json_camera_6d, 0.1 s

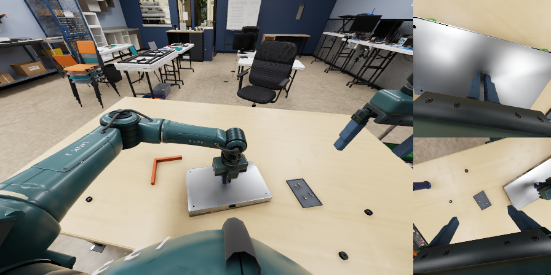R 366 22 308, 0 76 65, -98 -11 13, 110. L 77 164 536, -2 74 67, 98 -10 14, 10. Base. Head 10 41. Camera 531, 0 -76 -66
{"right": {"position": [0.366, 0.022, 0.308], "rotation": [-0.173, 0.643, -0.746, -0.985, -0.115, 0.129], "gripper": 0.110}, "left": {"position": [0.077, 0.164, 0.536], "rotation": [-0.176, -0.663, 0.728, 0.984, -0.103, 0.145], "gripper": 0.010}, "base": [0.000, 0.000, 0.000], "head": [0.174, 0.715]}

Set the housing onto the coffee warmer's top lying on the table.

{"right": {"position": [0.367, 0.022, 0.308], "rotation": [-0.173, 0.643, -0.746, -0.985, -0.115, 0.129], "gripper": 0.110}, "left": {"position": [0.078, 0.165, 0.536], "rotation": [-0.177, -0.666, 0.724, 0.984, -0.116, 0.135], "gripper": 0.000}, "base": [0.000, 0.000, 0.000], "head": [0.171, 0.715]}
